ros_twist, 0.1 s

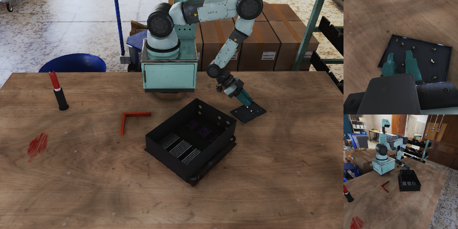R 151 377 40, 41 71 -57, 86 -50 0, 21. Camera 1176 1 897, -74 1 -67, 1 100 0

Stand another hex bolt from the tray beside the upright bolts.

twist: {linear: {x: 0.000, y: 0.001, z: -0.026}, angular: {x: 0.00, y: 0.00, z: 0.00}}
gripper: {position: 0.014}
